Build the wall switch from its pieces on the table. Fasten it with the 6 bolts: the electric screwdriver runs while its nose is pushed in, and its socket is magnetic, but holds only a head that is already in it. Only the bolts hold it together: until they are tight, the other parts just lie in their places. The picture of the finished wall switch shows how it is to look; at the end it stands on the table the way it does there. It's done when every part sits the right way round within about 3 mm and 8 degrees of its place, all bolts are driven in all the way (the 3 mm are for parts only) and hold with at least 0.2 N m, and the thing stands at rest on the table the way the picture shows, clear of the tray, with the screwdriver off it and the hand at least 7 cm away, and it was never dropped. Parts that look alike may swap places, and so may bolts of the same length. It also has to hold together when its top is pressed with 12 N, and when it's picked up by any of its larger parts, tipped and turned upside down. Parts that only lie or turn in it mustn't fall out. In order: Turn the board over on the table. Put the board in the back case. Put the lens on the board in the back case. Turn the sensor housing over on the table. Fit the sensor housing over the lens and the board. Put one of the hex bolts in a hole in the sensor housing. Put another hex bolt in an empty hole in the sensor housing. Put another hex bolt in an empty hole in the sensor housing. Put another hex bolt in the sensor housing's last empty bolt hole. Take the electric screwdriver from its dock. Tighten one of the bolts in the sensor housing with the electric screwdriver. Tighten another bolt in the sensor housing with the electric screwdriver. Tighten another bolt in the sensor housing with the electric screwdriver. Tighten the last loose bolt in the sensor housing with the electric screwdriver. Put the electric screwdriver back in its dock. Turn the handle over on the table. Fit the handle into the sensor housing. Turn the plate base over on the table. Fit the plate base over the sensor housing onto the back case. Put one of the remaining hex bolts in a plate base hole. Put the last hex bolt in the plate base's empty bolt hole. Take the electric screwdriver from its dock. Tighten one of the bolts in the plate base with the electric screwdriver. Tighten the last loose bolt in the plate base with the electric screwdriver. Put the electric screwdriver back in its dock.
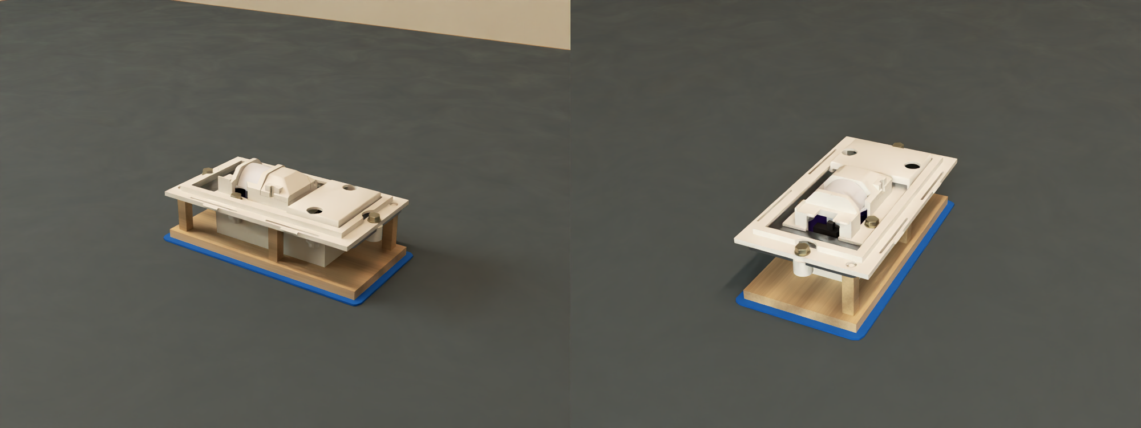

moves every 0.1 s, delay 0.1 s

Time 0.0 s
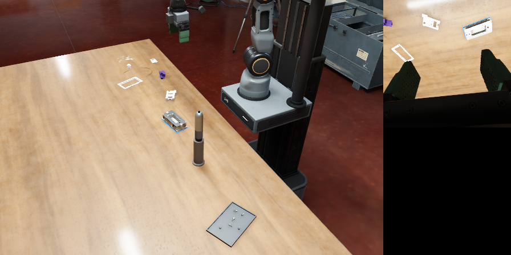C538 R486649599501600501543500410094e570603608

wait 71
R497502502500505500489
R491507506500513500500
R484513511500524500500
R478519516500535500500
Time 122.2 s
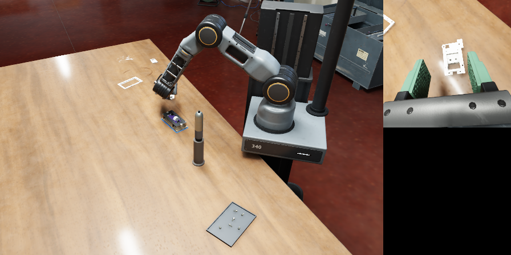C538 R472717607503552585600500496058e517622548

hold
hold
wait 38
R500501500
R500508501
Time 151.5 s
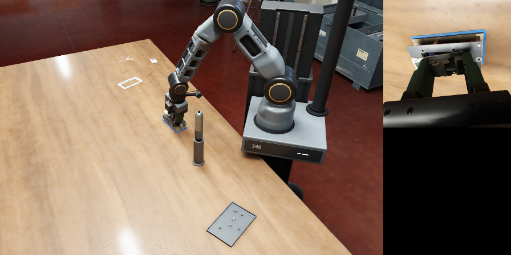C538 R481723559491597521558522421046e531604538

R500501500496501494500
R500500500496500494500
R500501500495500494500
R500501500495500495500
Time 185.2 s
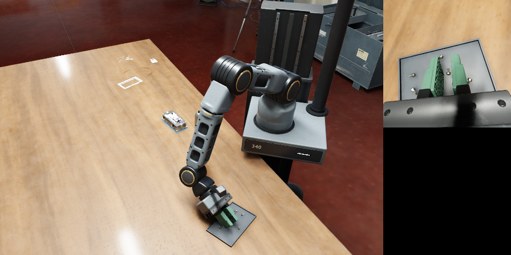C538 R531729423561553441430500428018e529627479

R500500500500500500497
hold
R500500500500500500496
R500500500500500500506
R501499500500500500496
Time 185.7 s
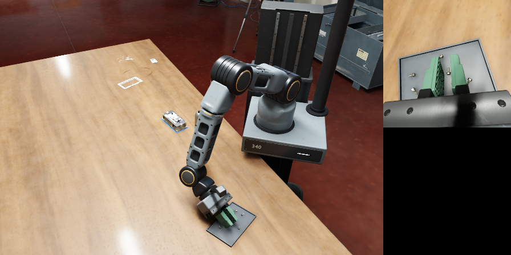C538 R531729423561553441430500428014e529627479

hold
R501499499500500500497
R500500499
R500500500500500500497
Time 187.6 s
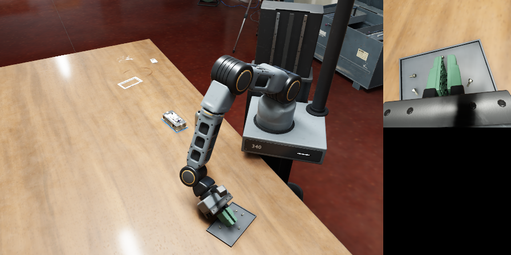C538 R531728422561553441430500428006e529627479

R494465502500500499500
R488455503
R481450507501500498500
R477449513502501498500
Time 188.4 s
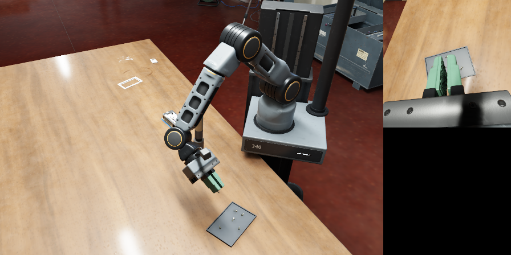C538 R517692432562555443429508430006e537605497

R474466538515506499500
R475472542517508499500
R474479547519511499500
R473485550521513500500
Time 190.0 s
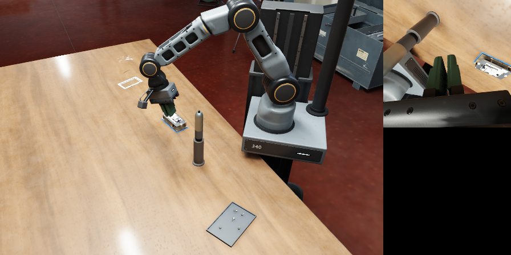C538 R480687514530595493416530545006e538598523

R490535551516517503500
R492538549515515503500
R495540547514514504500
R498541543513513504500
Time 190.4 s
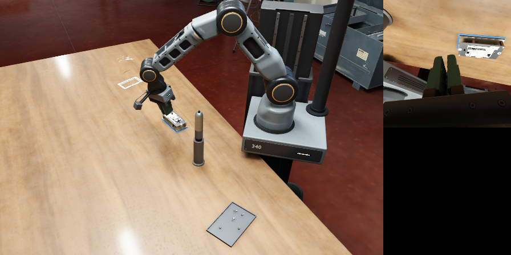C538 R475703538527596510431512571006e528605530

R501542535510510503500
R502540525507507502500
R502532513
R501523504501501501500
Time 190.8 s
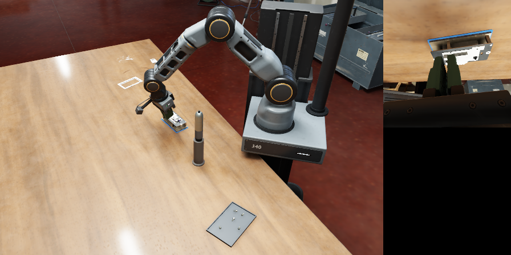C538 R476719551525595518441500581006e521612535

R500513500
hold
hold
hold
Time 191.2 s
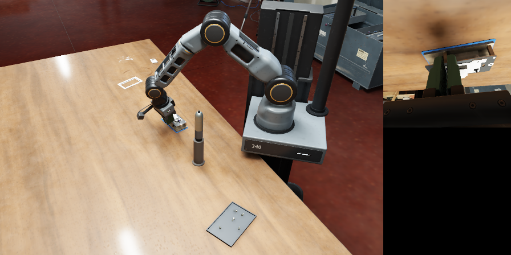C538 R476724552524595519442499581006e520614535

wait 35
R501500500
R502501500
R502502500
R501503500
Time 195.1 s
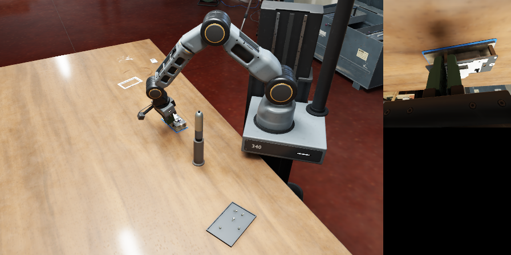C538 R476724552524595519441499581006e520614535

hold
R500502499
R500502499
R500503500
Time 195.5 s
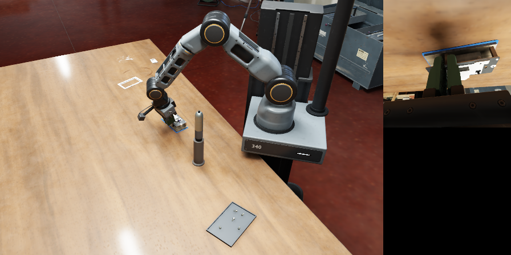C538 R476725552524595519441499581006e520614535

R500500500
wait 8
R499501500
R499502500
hold
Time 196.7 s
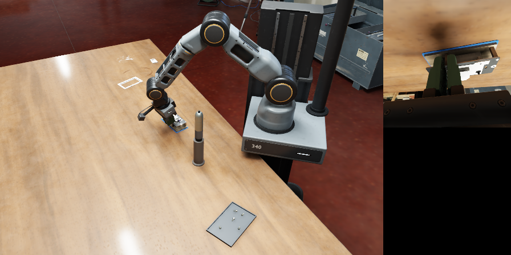C538 R476725552524595519442499581006e519614535

R500502500
R501502500
R501501501
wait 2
R500501501
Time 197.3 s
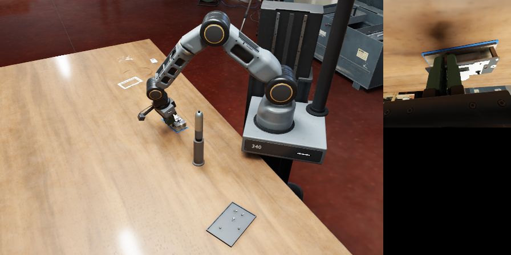C538 R476725552524595519441499581006e519614535

R499501500
R498501500
R499501499
R500501499
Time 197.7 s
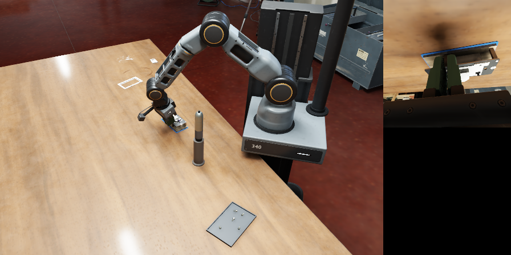C538 R476726552524595519441499581006e519615535

hold
R501501500
hold
R500501500
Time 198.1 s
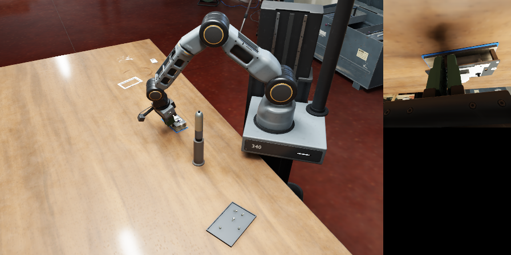C538 R476726552524595519441499581006e519615535

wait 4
R500500500500500500506
hold
hold
R500499500
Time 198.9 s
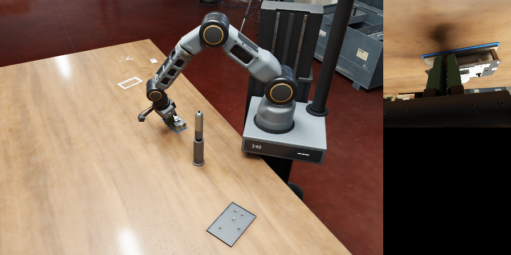C538 R476726552525595519442499581006e519615535

hold
hold
hold
hold
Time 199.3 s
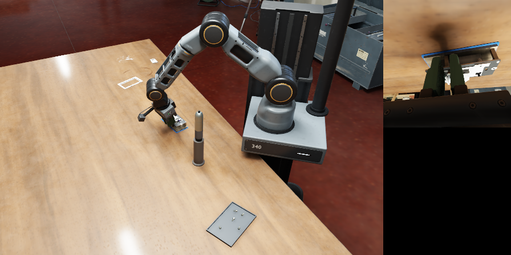C538 R476726552524595519441499581012e519615535

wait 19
R500495500
R500485500
R500477493499496499512
R499476479496488496500
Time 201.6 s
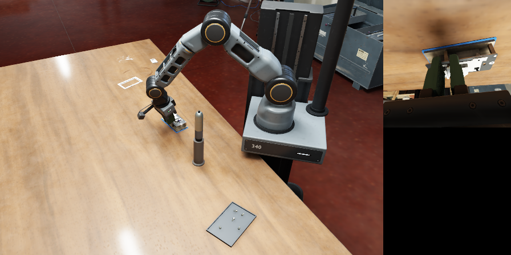C538 R476722552524595519441499581012e520613535

R498482464494479492500
R498492452492472489500
R500500447490469487500
R502503445489467486500
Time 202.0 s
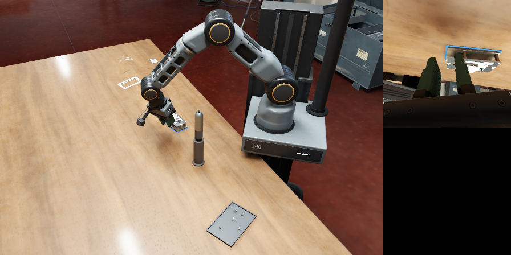C538 R476716532531593518416518552024e521612525

R505503446489468486500
R508504446488468486500
R511503446488469487500
R514503446487469486500
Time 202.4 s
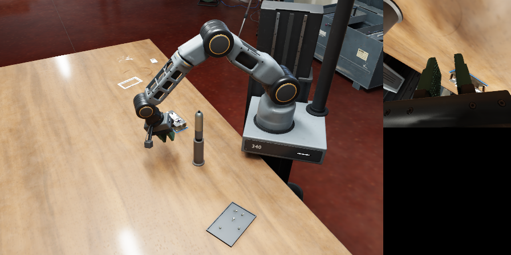C538 R478717512540589520408539510024e519615516

R518502446487469486500
R522502447487469485500
R524501450487470485500
R526502453487470484500
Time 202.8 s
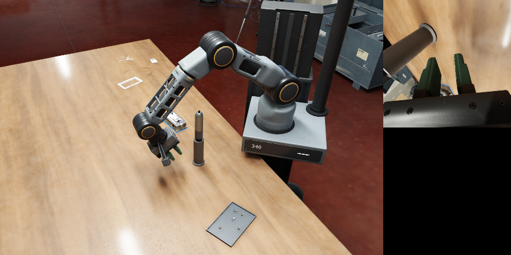C538 R486718490549584525425554462024e520619503

R527501454487470484500
R530501454487471483500
R534500455486471482500
R536500458486472482500
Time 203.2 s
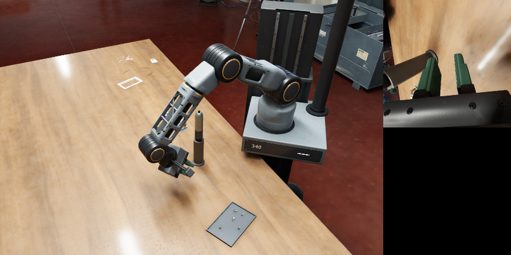C538 R500718468557575533470556423024e524625488

R538500460486472482500
R540499461486472481500
R542499463487473480500
R542498467487474479500
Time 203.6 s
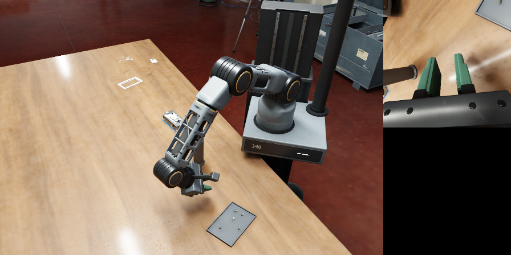C538 R517718451561566544520541411024e531629475

R543498470487474478500
R546498471487474478500
R544503475488476479500
R536510481490482483500
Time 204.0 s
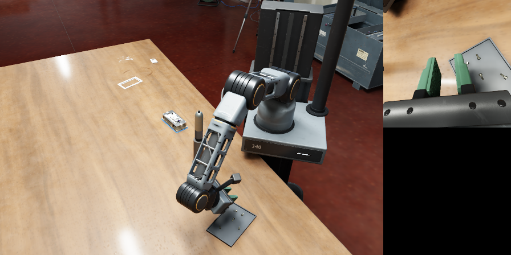C538 R533717440562557554557515419024e538633468

R524515488494489488500
R512517495497495494500
R503515499
R499507500500500500500
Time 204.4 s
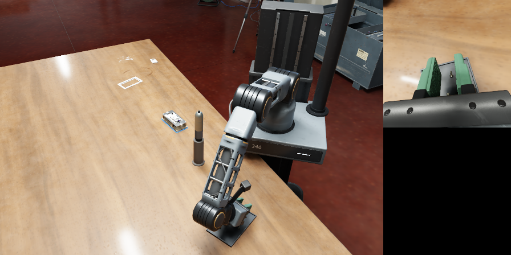C538 R542723436561552559569500428024e543640461

R499502500
hold
hold
hold
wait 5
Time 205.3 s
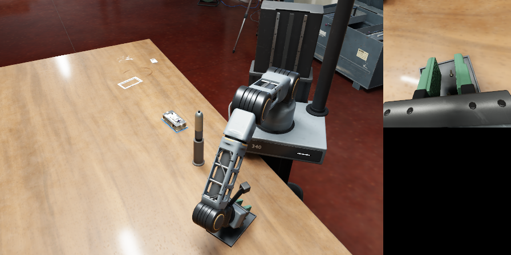C538 R542725436561552559569500428024e542642461

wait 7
R500501500500499500496
R500502499500498500500
R501504499500497500496
R501505499500497500496
R501506500500497500500
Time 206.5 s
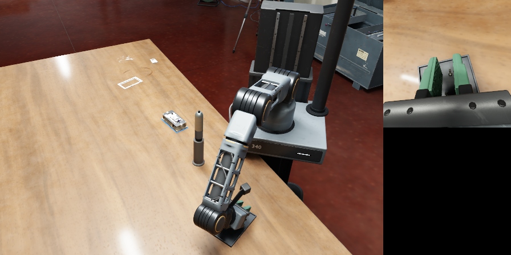C538 R542726435559552561572500430020e543643460

R500505500500498500496
R500504500500500500496
R500503500
R500503500
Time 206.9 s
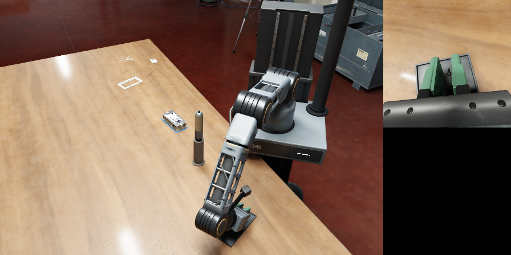C538 R542728435558552562573500431016e543645459

R500503500
hold
R500502500
R500500500
hold
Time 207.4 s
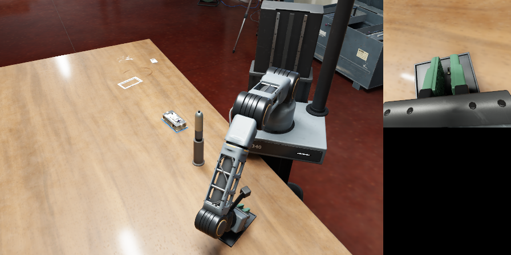C538 R542729435558552562573500431013e543646459

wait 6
R500499500500500500496
R501499501
hold
R500500500
R499500499500500500497
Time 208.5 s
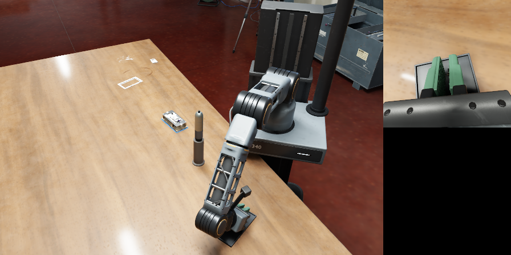C538 R542728436558552562573500431009e543645459

R500500500
hold
hold
R500500500500500500497
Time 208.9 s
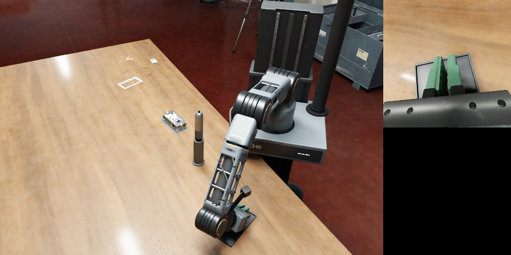C538 R542728436558552562573500431006e543645459

hold
hold
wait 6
R500496500
R500486499
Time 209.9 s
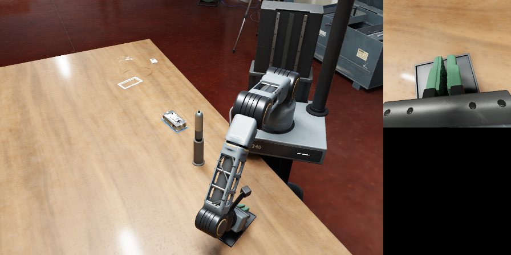C538 R542728436558552562573500431006e543645460

R494476501501502503500
R481472507504508508500
R467474514507515514500
R456481520509520518500
